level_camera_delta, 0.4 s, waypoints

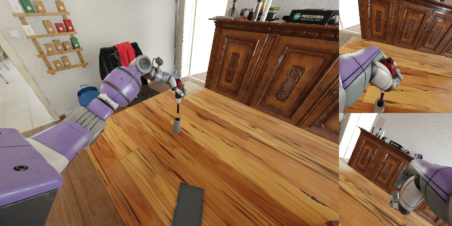R 538 264 110, 17 85 50, 46 -52 72, 1, tips 18 35 107, 18 59 108, 6 43 74, -10 40 66. L 64 317 531, 60 71 -36, -46 -5 -89, 0, tips 14 -42 122, 23 -46 124, 6 -48 124, -10 -44 55. Base. Head 32 39. Camera 567, 0 63 78, 100 0 0

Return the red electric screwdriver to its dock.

R500500500500500500501t500500500i501500500m500500500r500500500 L499512499500500500500t505472486i494518489m499513492r500501501 B500500500
